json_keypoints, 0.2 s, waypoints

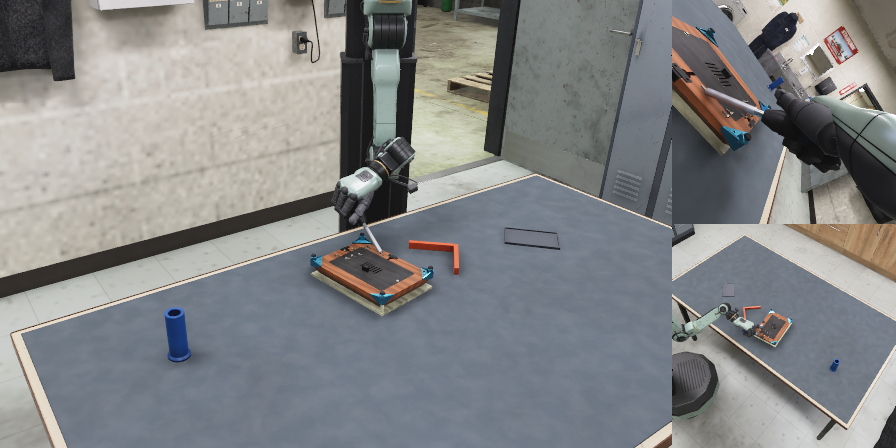R 588 -170 74, 10 -49 -87, 71 -58 41, 0, tips 79 116 94, 28 41 93, 7 36 75, -15 36 69. Base. Camera 2132 -265 836, -90 5 -44, 5 100 1
{"arm": {"points": [576.5, -111.1, 177.8, 581.0, -164.2, 69.9, 595.2, -175.7, 78.0], "thumb": [79.2, 115.5, 94.1], "index": [27.5, 40.9, 93.1], "middle": [7.0, 36.3, 75.1], "ring": [-15.0, 36.5, 68.6]}, "base": [0.0, 0.0, 0.000]}

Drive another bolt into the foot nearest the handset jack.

{"arm": {"points": [585.5, -106.5, 178.8, 590.0, -159.5, 70.8, 604.3, -170.9, 78.8], "thumb": [79.0, 114.5, 95.8], "index": [28.8, 43.2, 83.9], "middle": [6.9, 40.6, 69.3], "ring": [-15.3, 40.2, 64.0]}, "base": [-0.2, 0.0, 0.000]}
